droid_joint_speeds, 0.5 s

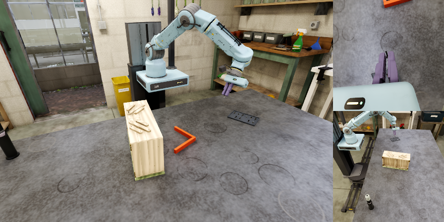R joints -9 54 27 81 -87 86 -73, 648 138 177, 18 -56 -81, -95 -31 1, 6. Torso joints 549. Base. Camera 1268 -449 521, -81 35 -48, 41 91 -2

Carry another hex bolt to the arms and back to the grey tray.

[-0.53, 0.49, -0.32, -0.56, -0.23, 0.24, -0.03, 0.93, 0.000, 0.000, 0.000, 0.000]
